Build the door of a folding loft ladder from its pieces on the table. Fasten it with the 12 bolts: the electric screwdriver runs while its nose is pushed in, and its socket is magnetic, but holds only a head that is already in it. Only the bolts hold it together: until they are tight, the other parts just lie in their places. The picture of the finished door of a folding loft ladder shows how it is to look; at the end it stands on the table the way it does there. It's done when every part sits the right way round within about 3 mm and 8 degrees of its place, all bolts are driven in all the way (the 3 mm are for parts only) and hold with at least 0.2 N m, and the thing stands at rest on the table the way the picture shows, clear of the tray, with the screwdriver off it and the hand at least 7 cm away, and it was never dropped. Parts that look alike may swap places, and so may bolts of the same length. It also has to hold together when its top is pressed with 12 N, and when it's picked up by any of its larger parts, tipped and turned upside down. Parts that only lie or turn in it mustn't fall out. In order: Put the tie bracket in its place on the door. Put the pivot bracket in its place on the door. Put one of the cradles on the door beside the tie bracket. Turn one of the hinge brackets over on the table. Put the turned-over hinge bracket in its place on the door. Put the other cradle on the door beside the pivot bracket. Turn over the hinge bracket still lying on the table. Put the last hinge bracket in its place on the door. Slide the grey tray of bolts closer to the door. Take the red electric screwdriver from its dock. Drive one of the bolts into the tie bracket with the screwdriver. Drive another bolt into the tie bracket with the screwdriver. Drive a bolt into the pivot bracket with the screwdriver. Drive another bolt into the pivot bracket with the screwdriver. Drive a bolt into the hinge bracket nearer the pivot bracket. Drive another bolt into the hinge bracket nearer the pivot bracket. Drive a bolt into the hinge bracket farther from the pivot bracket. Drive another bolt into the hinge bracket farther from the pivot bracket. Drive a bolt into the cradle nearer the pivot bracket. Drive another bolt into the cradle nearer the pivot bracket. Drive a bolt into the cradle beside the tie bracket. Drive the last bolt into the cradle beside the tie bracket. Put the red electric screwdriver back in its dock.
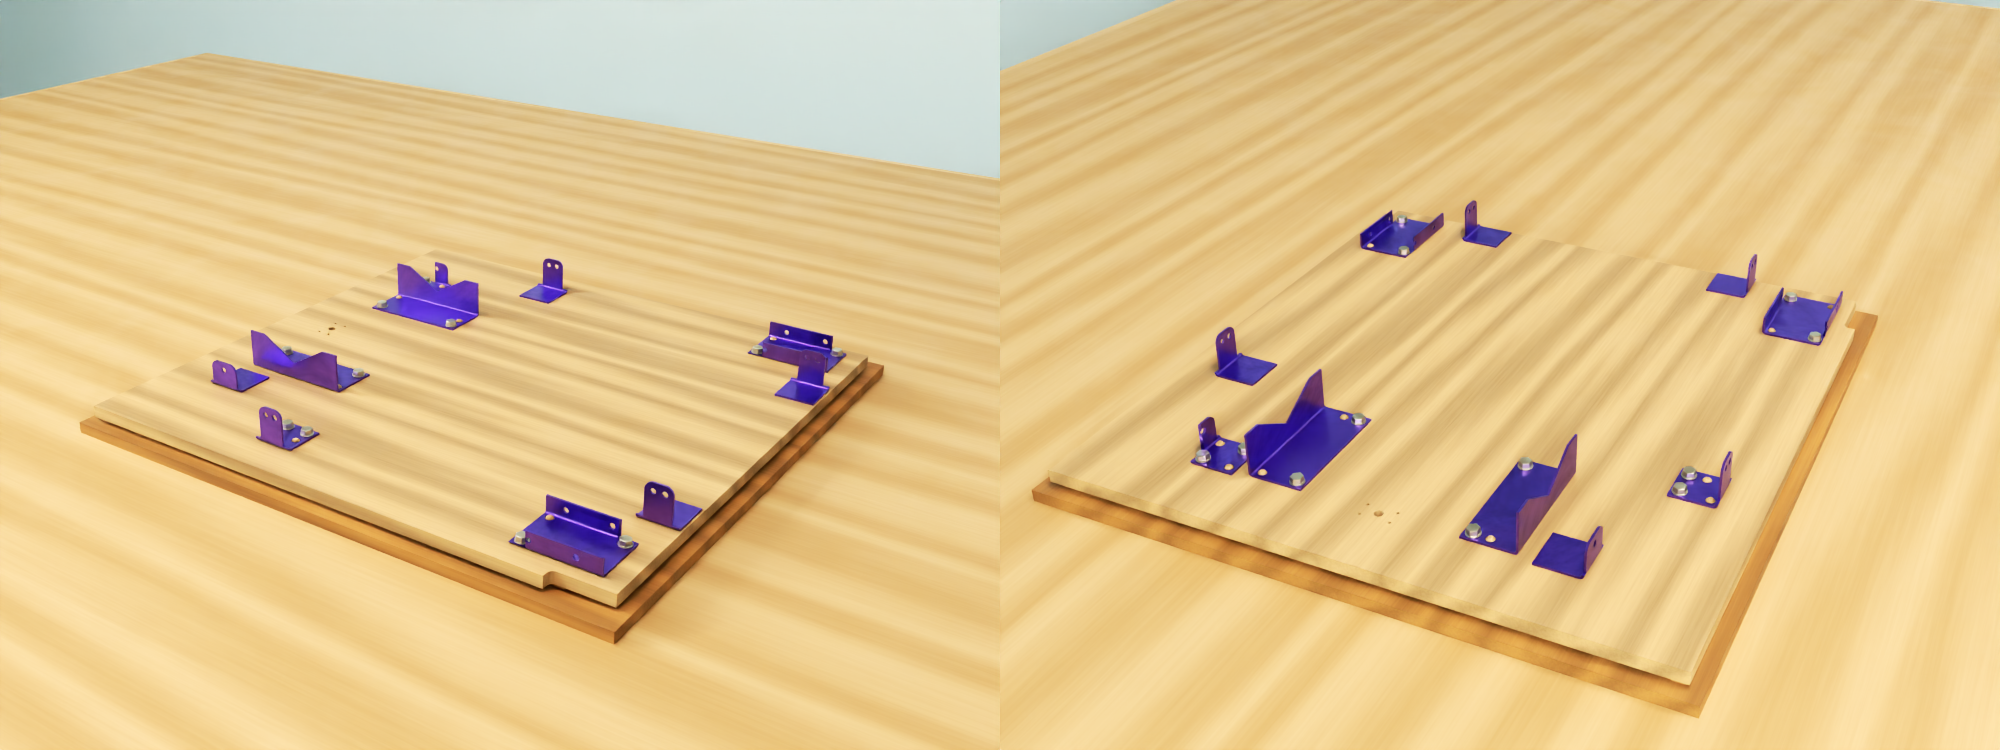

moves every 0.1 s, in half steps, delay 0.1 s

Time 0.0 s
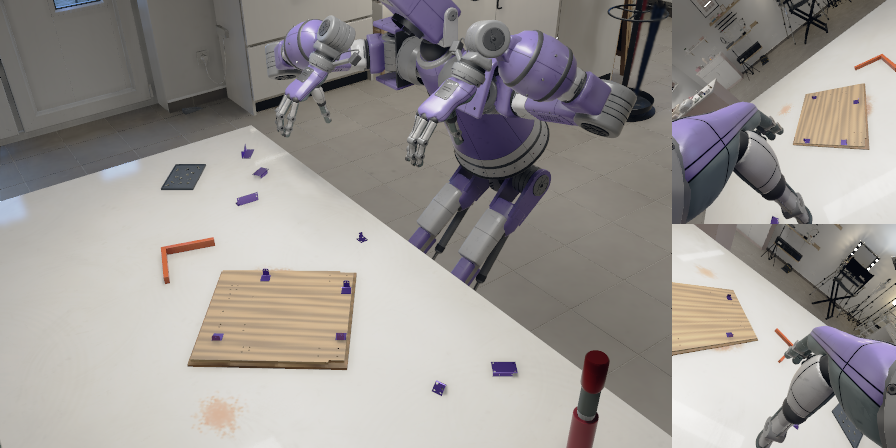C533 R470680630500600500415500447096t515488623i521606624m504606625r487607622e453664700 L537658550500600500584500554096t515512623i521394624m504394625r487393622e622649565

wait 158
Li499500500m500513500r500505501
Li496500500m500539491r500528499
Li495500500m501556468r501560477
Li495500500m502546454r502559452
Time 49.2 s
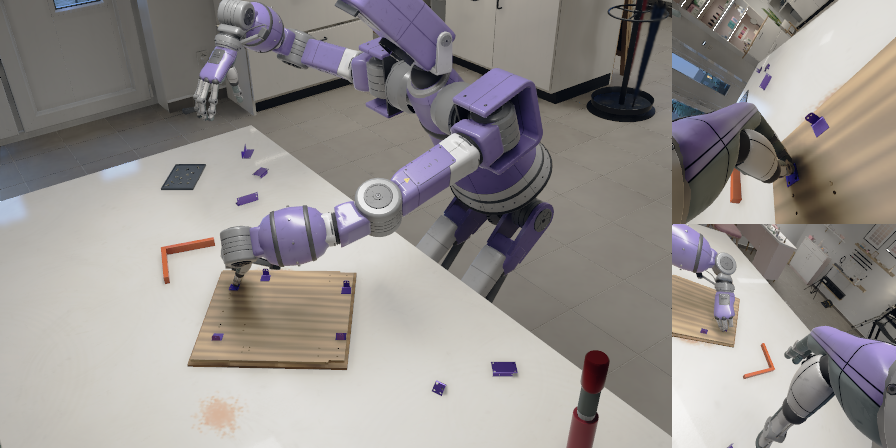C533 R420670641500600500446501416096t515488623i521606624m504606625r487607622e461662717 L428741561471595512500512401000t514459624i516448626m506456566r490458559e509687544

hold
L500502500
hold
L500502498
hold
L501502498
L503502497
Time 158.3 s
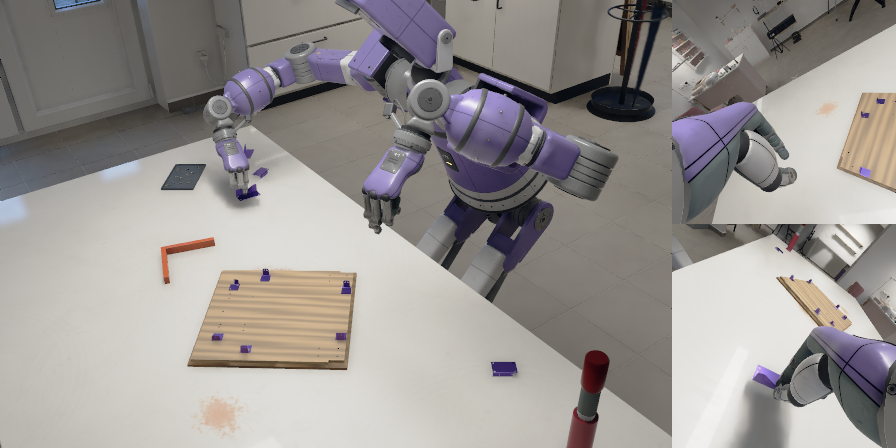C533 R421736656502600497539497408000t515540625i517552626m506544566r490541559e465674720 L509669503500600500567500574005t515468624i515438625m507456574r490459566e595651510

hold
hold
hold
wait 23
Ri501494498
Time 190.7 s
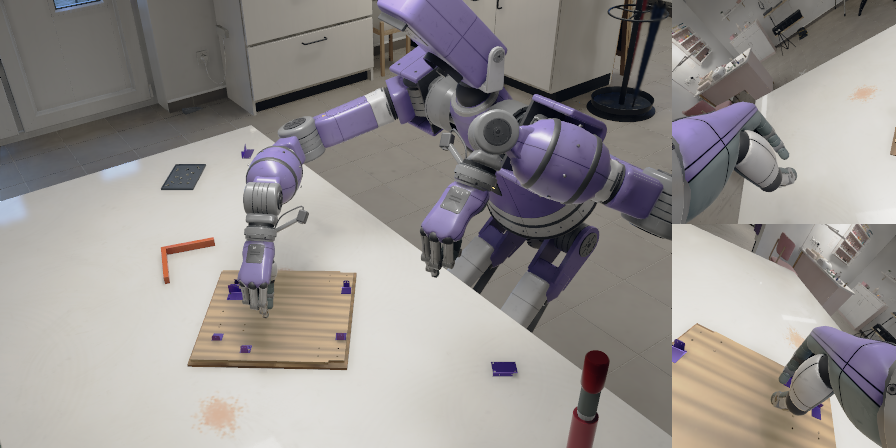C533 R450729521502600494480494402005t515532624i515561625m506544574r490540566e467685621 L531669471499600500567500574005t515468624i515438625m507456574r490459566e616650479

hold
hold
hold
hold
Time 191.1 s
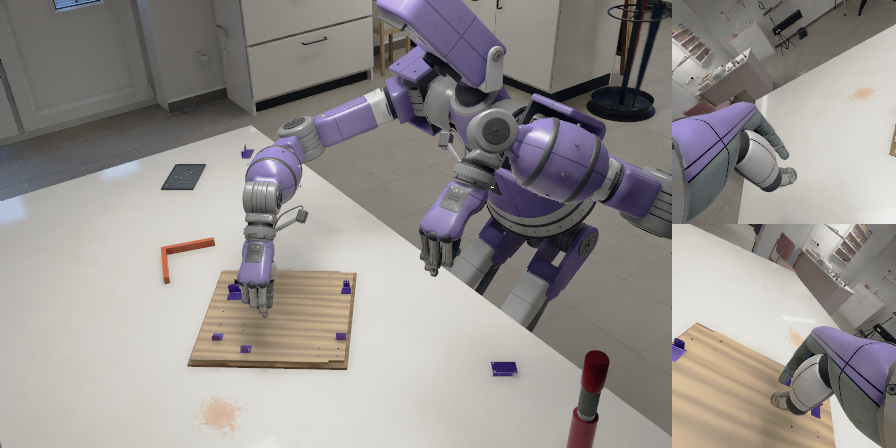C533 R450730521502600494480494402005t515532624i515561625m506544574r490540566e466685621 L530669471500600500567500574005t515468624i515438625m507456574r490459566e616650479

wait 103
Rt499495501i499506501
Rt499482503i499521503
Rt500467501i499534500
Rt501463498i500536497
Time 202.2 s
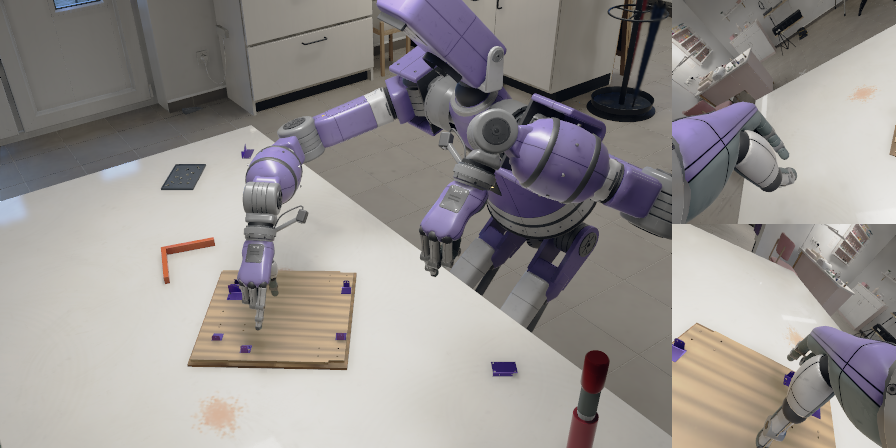C533 R450730521502600494480494402071t515489623i515605624m506544574r490540566e466685621 L530669471500600500567500574005t515468624i515438625m507456574r490459566e616650479

hold
R498498500
R493486497499500504500
R480460492494498512500e498494499
R464428488490498521500e497490497
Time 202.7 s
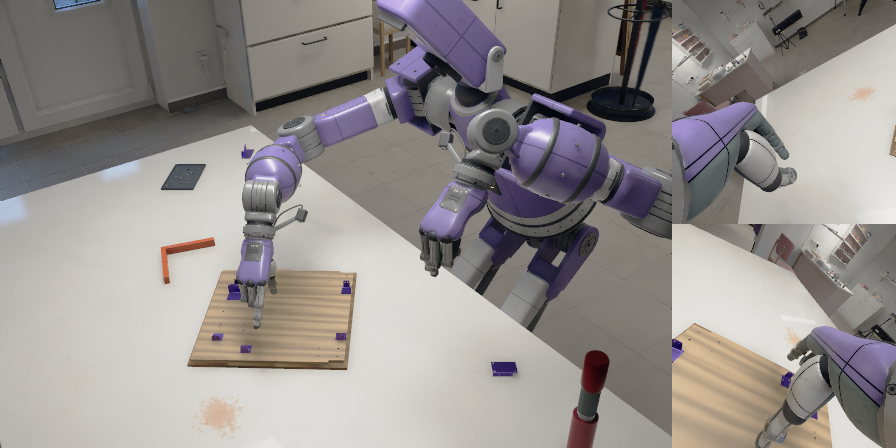C533 R449727521500600493480493402072t515488623i515605624m506544574r490540566e466685621 L530669471500600500567500574005t515468624i515438625m507456574r490459566e616650479

R448398489488500529500e497484495
R435362493486502536500e496476493
R425336503483504543500e494472493
R418314519482510547500e494470493
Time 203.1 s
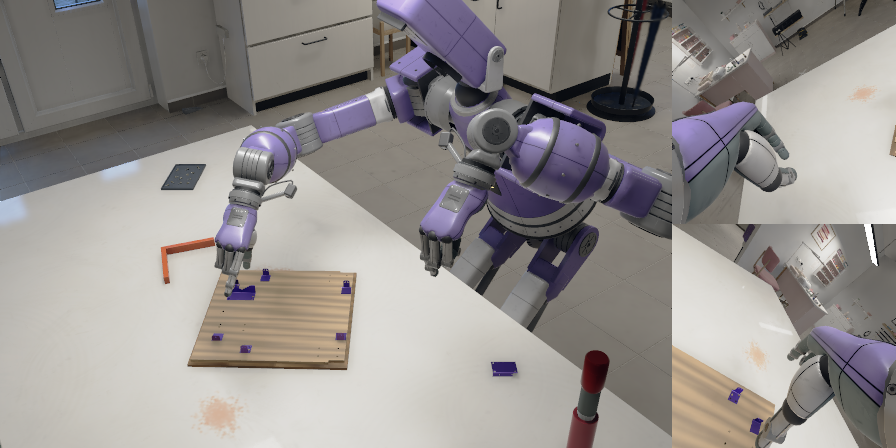C533 R436704519479596484483480404072t515488623i515605624m506544574r490540566e466681620 L530669471500600500567500574005t515468624i515438625m507456574r490459566e616650479

R412292539481516552500e495466495
R413280565481522552500e495464495
R417284593480528548500e495464497
R425292618481534543500e496466499
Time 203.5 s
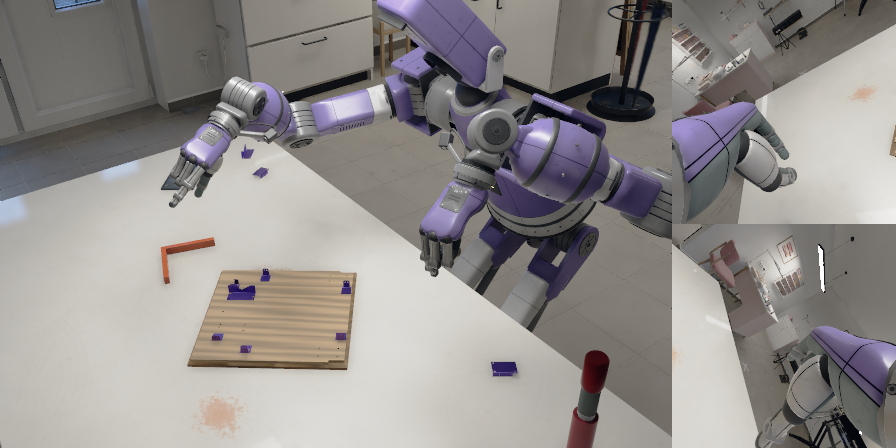C533 R417660528445580476482461410072t515488623i515605624m506544574r490540566e464674619 L530669471500600500567500574005t515468624i515438625m507456574r490459566e616650479

R433302643482538539500e496464499
R445334654484540528500e498470499
R457360662483540523500e498470500
R469390657485538516500e499474502
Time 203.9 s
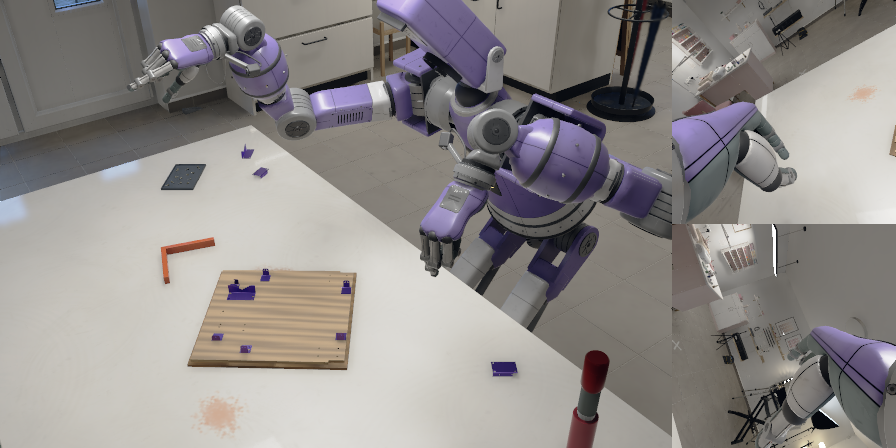C533 R403620559422561485471444423072t515488623i515605624m506544574r490540566e464667619 L530669471500600500567500574005t515468624i515438625m507456574r490459566e616650479

R476418645486534509500e499478502
R484444625489530505500e500482500
R490462601490524502500e500486500
R495478569494516499500
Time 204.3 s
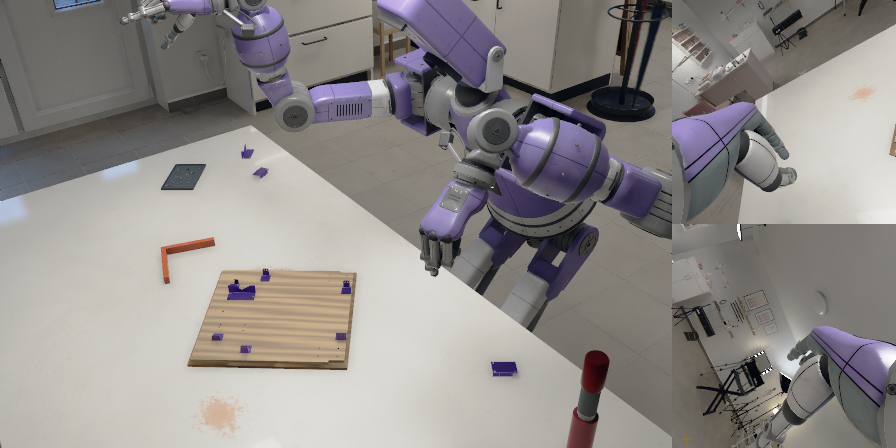C533 R398604588417556497459435437072t515488623i515605624m506544574r490540566e463663619 L530669471499600500567500574005t515468624i515438625m507456574r490459566e616650479

R496492538496510499500e500496500
R499496515
hold
hold
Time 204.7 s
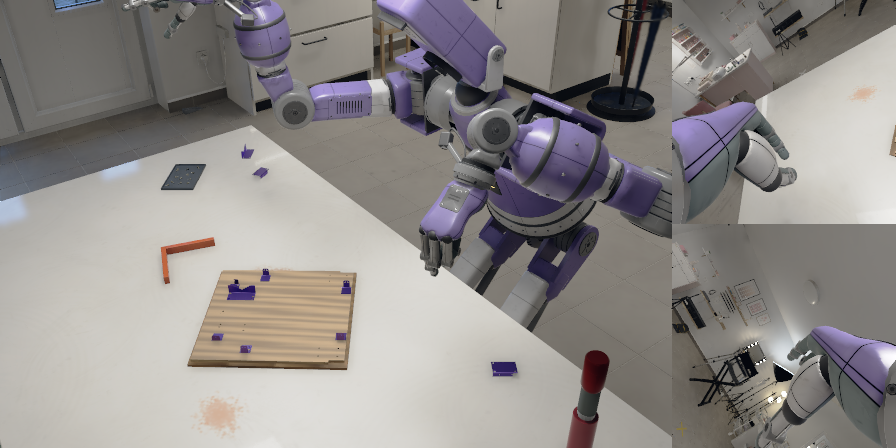C533 R398603595417556500455433441072t515488623i515605624m506544574r490540566e463661620 L530669471500600500567500574005t515468624i515438625m507456574r490459566e616650479

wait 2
R498500500
R498496511498502500500
R497490530494506499500e500494498
R494486553487510499500e501492494
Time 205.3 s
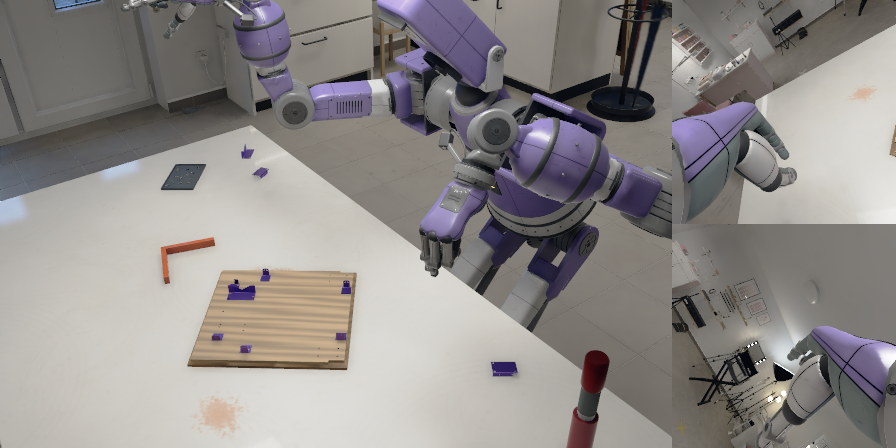C533 R397602596417556500455433442072t515488623i515605624m506544574r490540566e463661620 L530669471500600500567500574005t515468624i515438625m507456574r490459566e616650479

R490486574483516496500e503488493
R491488594478520493500e501484496
R489500611473522490500e501484496
R487514622470524486500e503484493
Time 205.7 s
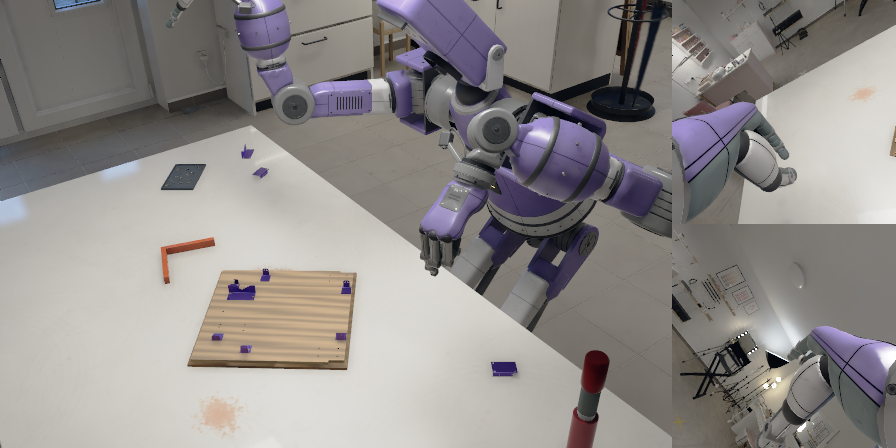C533 R396600611419558502447428455072t515488623i515605624m506544574r490540566e464659619 L530669471499600500567501574005t515468624i515438625m507456574r490459566e616650479

R489526632467526483500e503478493
R490554636464524476500e503480493 Le500502500
R492576623460522470500e504478493
R495594612459520464500e506474490 Le502494501
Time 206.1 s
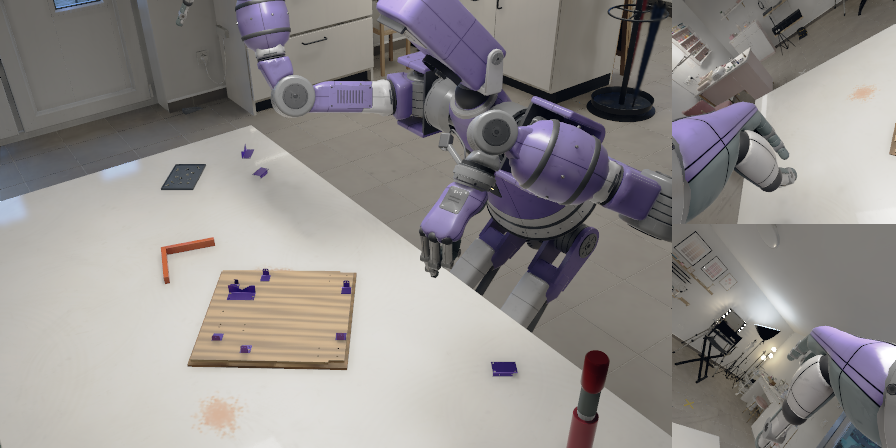C533 R393607637427569499432428483072t515488623i515605624m506544574r490540566e464655618 L530670471500600500567500574005t515468624i515438625m507456574r490459566e616651479

R497622593460516460500e506480488
R498638564461510456500e504482491
R507640550463506455500e504480493 Le498500500
R517666564469510456500e499502504
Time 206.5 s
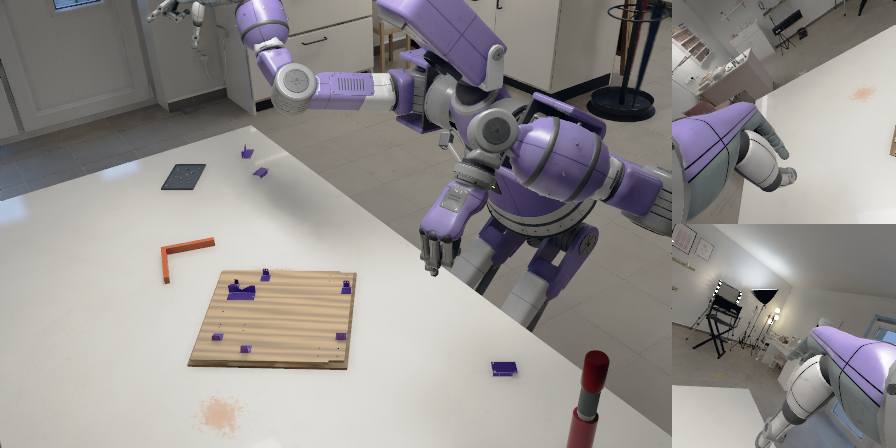C533 R394630656447583483415448509072t515488623i515605624m506544574r490540566e465651616 L530669471499600500567501574005t515468624i515438625m507456574r490459566e616649479

R540686610481520461500e490528527
R568690644492530467500e487542542
R588686640499530467500e488552544
R597664617499528469500e491544541
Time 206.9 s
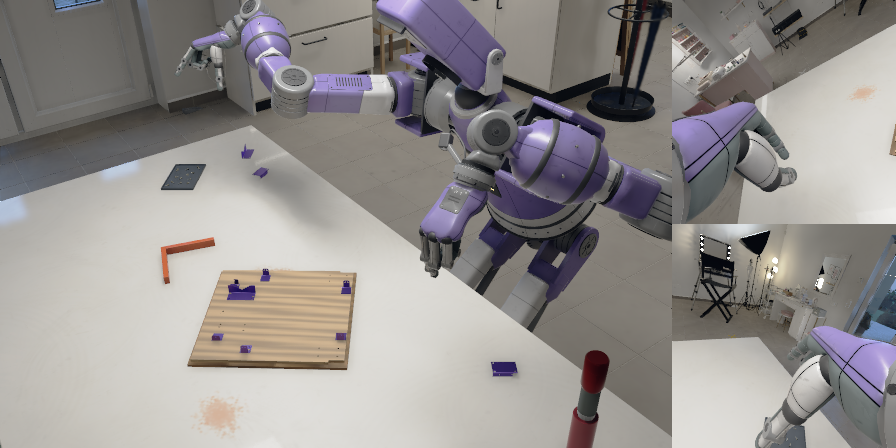C533 R402669676469591473407476528072t515488623i515605624m506544574r490540566e464655621 L530669471500600500567500574005t515468624i515438625m507456574r490459566e616650479

R598644588499522469500e494544538
R589610566498518474500e499532531
R572584547499514480500
R551558527499508486500e499518515
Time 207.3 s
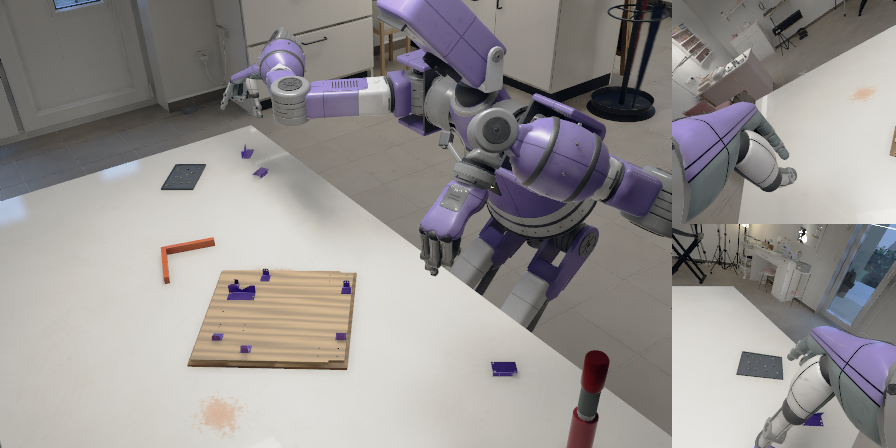C533 R422698696483596476410495543072t515488623i515605624m506544574r490540566e462663629 L530669471499600500567501574005t515468624i515438625m507456574r490459566e616650479

R527530512500504492500
R509508504
hold
hold
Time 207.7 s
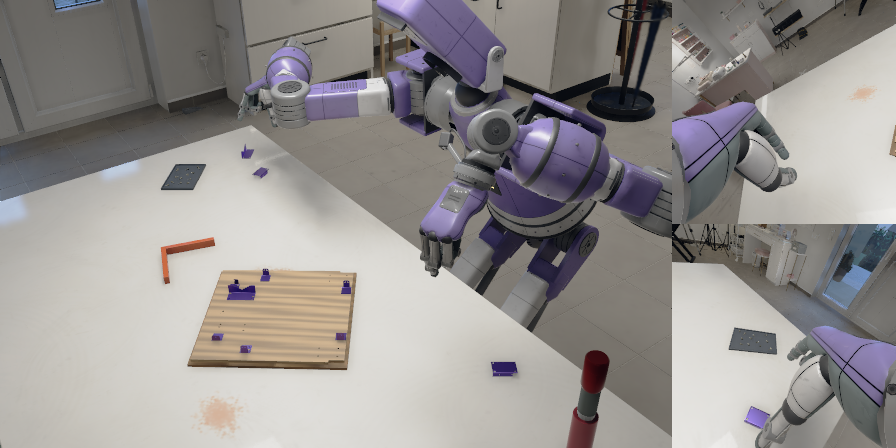C533 R430707700488596476412501547072t515488623i515605624m506544574r490540566e462666631 L530669471500600500567500574005t515468624i515438625m507456574r490459566e616650479

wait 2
R500502500t500504501i500491501
R500506500t500510502i500485502
R500514500t500513501i500484496
R498526500t500512499i500487490
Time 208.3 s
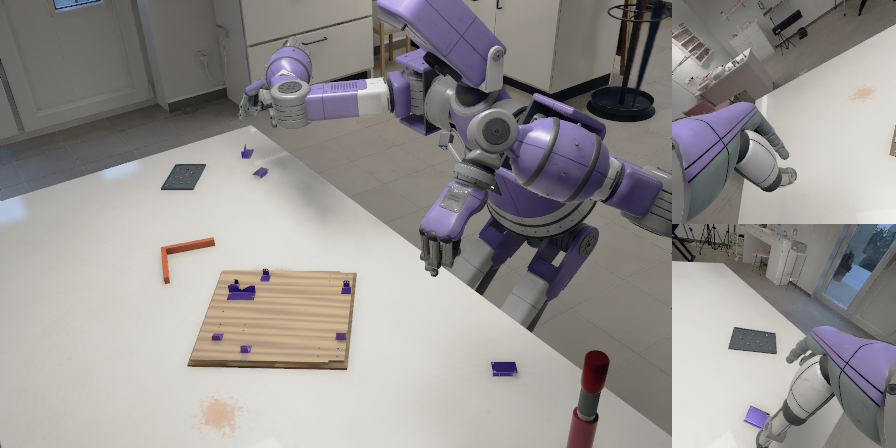C533 R430707700489596476412501547063t515492624i515596625m506544574r490540566e462666631 L530669471500600500567500574005t515468624i515438625m507456574r490459566e616650479

R498536500t499510494i500488483
R500542500t500510489i501490487
R500548500t500512484i500497493
R500550500t501511487i501497498
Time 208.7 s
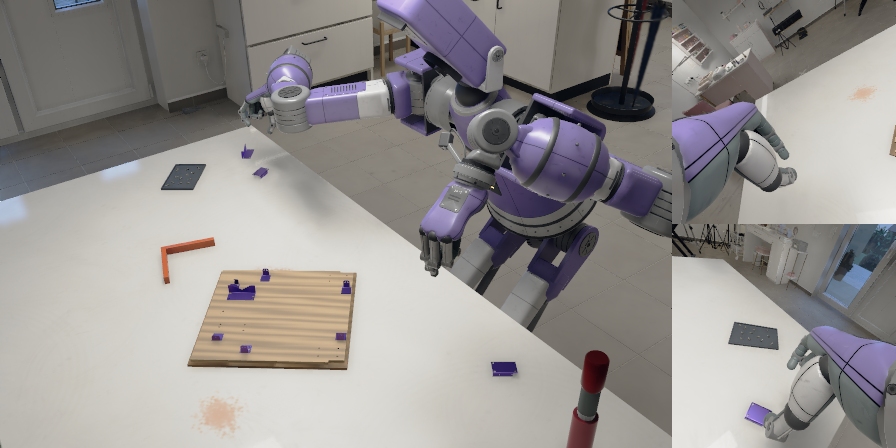C533 R430714700489596476412501547038t515508619i516578610m506544574r490540566e462670631 L530669471500600500567500574005t515468624i515438625m507456574r490459566e616650479

R500550498t499503497i500497499e501518498
R501548498t500507500i502490497m500500498r500500498
R501546498t501515496i503484495m500500497r500500497
R502546500t502518493i503485494m500500497
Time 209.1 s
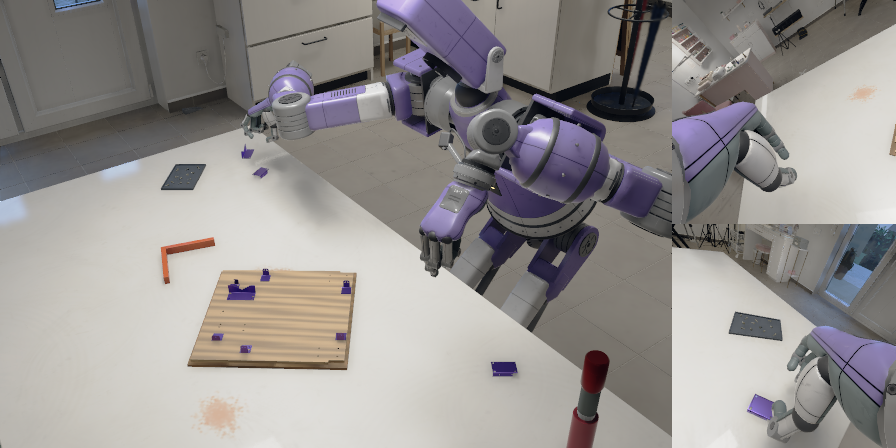C533 R430724700488596476412501547027t515517610i517573607m506544574r490540566e463674630 L530669471500600500567500574005t515468624i515438625m507456574r490459566e616650479

R500546500t500495498i498507502m500500502r500500502
R500542500t500490501m500500502
R500534500r500500502
R500524500i499504501m500500501
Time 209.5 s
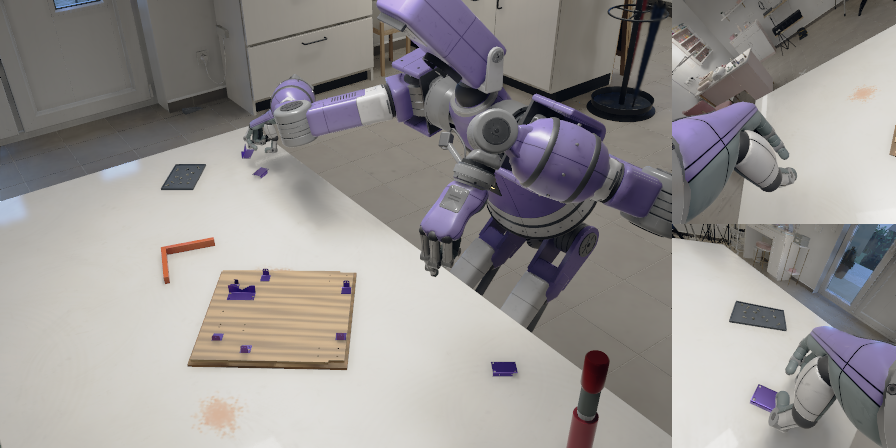C533 R430734700489596476412501547019t516523606i517570606m506544573r490540566e464679631 L530669471500600500567500574005t515468624i515438625m507456574r490459566e616650479

R500514500
hold
hold
hold
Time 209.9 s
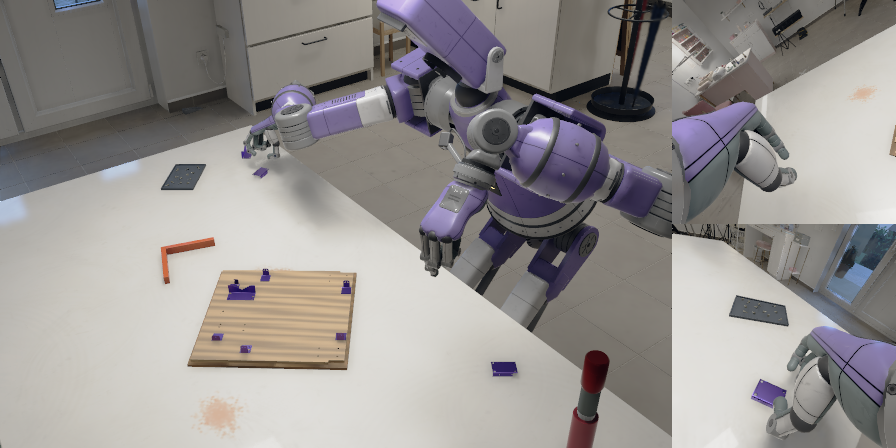C533 R430737700489596476412501547025t517519606i516574607m506544574r490540566e464681631 L530669471500600500567500574005t515468624i515438625m507456574r490459566e616650479

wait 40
R500502500
R500508498e500496500
R498516499
R496528499
R496538501
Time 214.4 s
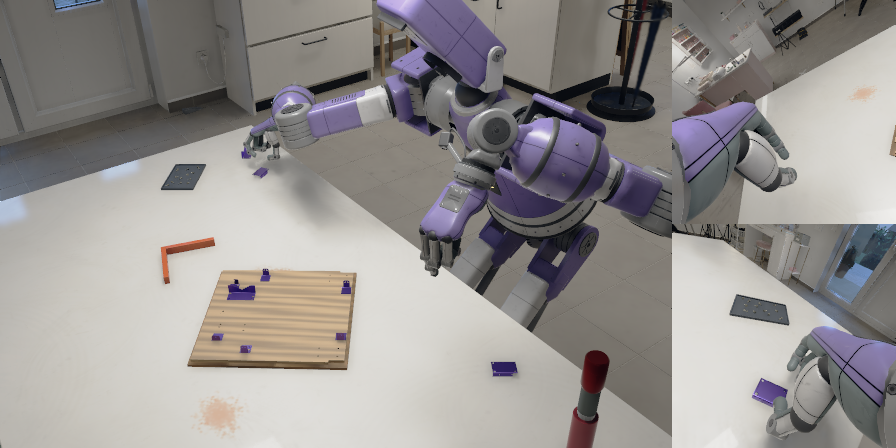C533 R430739699488596476412501547025t517519606i516574607m506544574r490540566e464681631 L530669471499600500567500574005t515468624i515438625m507456574r490459566e616650479

R496542501
R496542499
R496534499
R498524499
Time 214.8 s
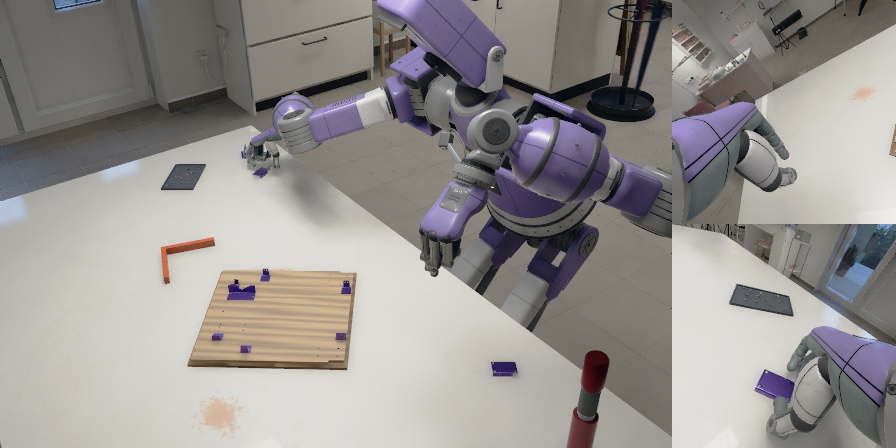C533 R429747699489596476412501547025t517519606i516574607m506544574r490540566e465685632 L530669471500600500567500574005t515468624i515438625m507456574r490459566e616650479

R498514500
R500508500
hold
Rt499500500
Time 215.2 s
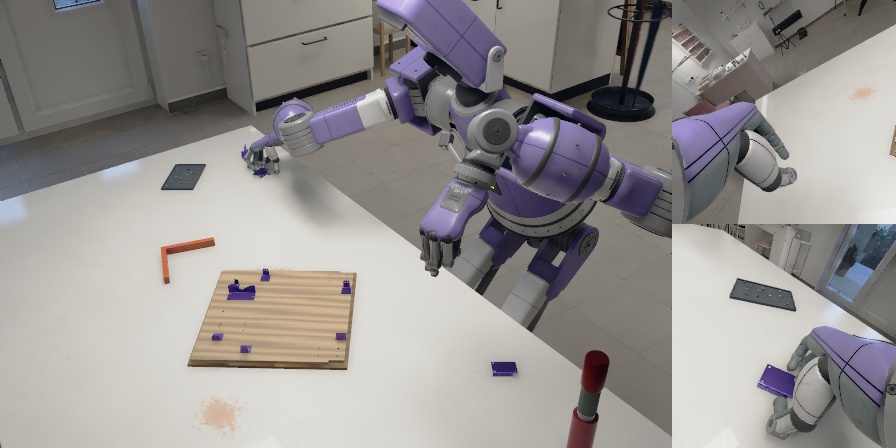C533 R428750699488596476412501547025t517519606i516574607m506544574r490540566e466687632 L530669471500600500567500574005t515468624i515438625m507456574r490459566e616650479

hold
Ri500501501
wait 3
Rt499500501
R500504500500500500500
R500502500t500504501i500496501
Rt500504500
Ri500495500
Ri501495500
Rt500503500i501495500
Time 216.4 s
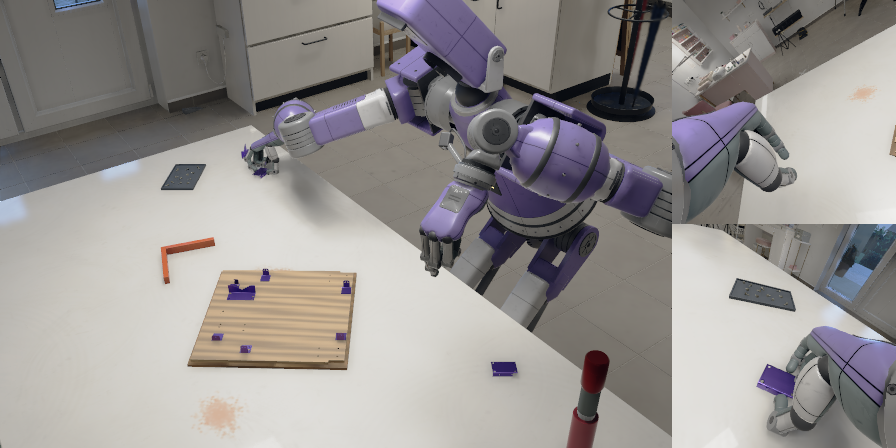C533 R428750700488596476412501547020t517522606i517570608m506544574r490540566e466687632 L530669471500600500567500574005t515468624i515438625m507456574r490459566e616650479

Rt500503500i501495500
Rt500502500i499500500
Rt500501500i500498499m500500499r500500499
Rm500500497r500500497
